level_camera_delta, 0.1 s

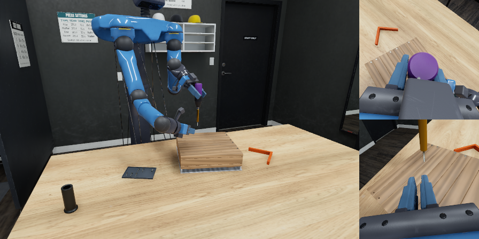R 59 395 1061, 63 40 67, 75 -7 -66, 12. L 106 202 1070, 61 64 -47, -61 0 -79, 41. Base. Camera 1317, 0 30 95, 100 1 0

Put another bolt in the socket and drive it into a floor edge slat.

R462504480476496506500 L472503466499524499490 B500500500
